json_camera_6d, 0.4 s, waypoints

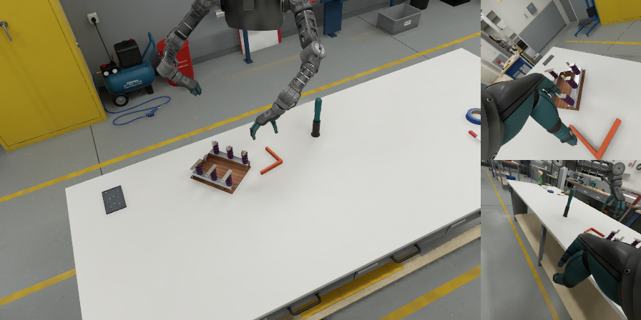R -244 -376 2031, 24 45 86, 88 27 -39, 8, tips 15 31 124, 16 64 126, 6 44 74, -10 40 66. L 114 -128 1707, 6 74 67, 99 -14 7, 95, tips 15 8 124, 21 -102 125, 4 -102 125, -13 -102 122. Base. Camera 1340, -8 -69 -71
{"right": {"position": [-0.244, -0.376, 2.031], "rotation": [0.412, -0.849, 0.332, 0.879, 0.273, -0.390], "gripper": 0.008, "thumb": [0.015, 0.031, 0.124], "index": [0.016, 0.064, 0.126], "middle": [0.006, 0.044, 0.074], "ring": [-0.010, 0.040, 0.066]}, "left": {"position": [0.114, -0.128, 1.707], "rotation": [-0.151, -0.658, 0.737, 0.987, -0.144, 0.074], "gripper": 0.095, "thumb": [0.015, 0.008, 0.124], "index": [0.021, -0.102, 0.125], "middle": [0.004, -0.102, 0.125], "ring": [-0.013, -0.102, 0.122]}, "base": [0.000, 0.000, 0.000]}

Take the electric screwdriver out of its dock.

{"right": {"position": [-0.244, -0.376, 2.031], "rotation": [0.413, -0.848, 0.334, 0.878, 0.274, -0.392], "gripper": 0.008, "thumb": [0.016, 0.031, 0.124], "index": [0.016, 0.064, 0.126], "middle": [0.006, 0.044, 0.074], "ring": [-0.010, 0.040, 0.066]}, "left": {"position": [0.115, -0.128, 1.707], "rotation": [-0.150, -0.659, 0.737, 0.987, -0.145, 0.072], "gripper": 0.095, "thumb": [0.015, 0.008, 0.124], "index": [0.021, -0.101, 0.125], "middle": [0.004, -0.102, 0.125], "ring": [-0.013, -0.102, 0.122]}, "base": [-0.044, -0.038, 0.139]}
